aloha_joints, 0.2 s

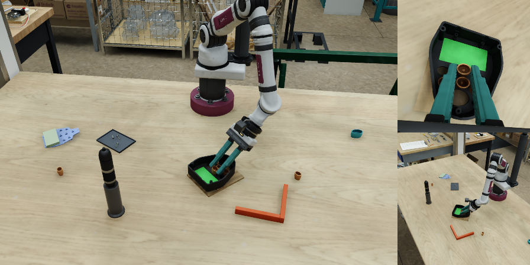R joints -32 48 111 -83 54 -66, 404 58 38, 36 -56 -75, -64 -73 24, 21. Camera 1242 121 795, -79 -11 -60, -14 99 0
[-0.551, 0.836, 1.933, -1.441, 0.935, -1.154, 0.26]

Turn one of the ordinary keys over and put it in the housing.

[-0.544, 0.812, 2.009, -1.561, 0.872, -0.948, 0.22]
